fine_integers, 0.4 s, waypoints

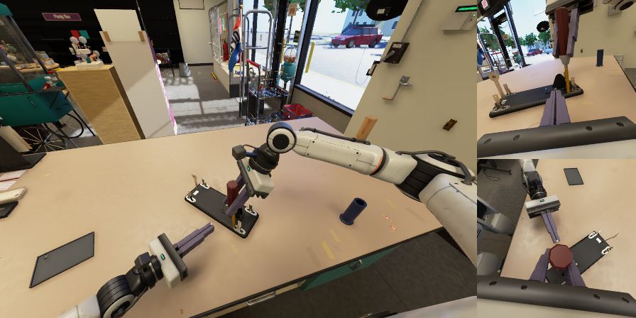R 433 -64 152, 0 50 -86, 100 2 0, 30. L 428 9 57, 51 -84 -19, -86 -52 0, 2. Base. Head -14 40. Camera 153 -21 572, 75 -19 -64, -25 -97 0
43302,-6391,15176,-19096,-19410,-5179,3047,42775,853,5700,17731,-9951,14597,155,0,0,0,-2501,6922

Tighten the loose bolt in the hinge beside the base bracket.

43274,-6270,14828,-19127,-19430,-5118,7,42773,850,5700,17732,-9952,14598,14,2,2,4,-2499,6922
